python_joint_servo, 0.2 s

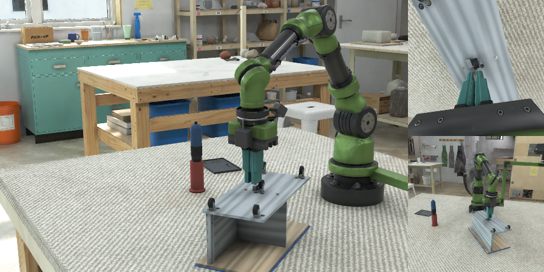R joints -7 27 17 88 -33 82 -22, 420 142 164, -4 -4 -100, -41 91 -2, 6. Camera 1087 1149 540, -46 -85 -23, -88 48 -2
arm.servo_j([-0.118, 0.466, 0.299, 1.541, -0.576, 1.430, -0.385])
arm.gripper.move(0.006)

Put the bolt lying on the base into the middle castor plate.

arm.servo_j([-0.118, 0.470, 0.299, 1.548, -0.573, 1.416, -0.378])
arm.gripper.move(0.000)
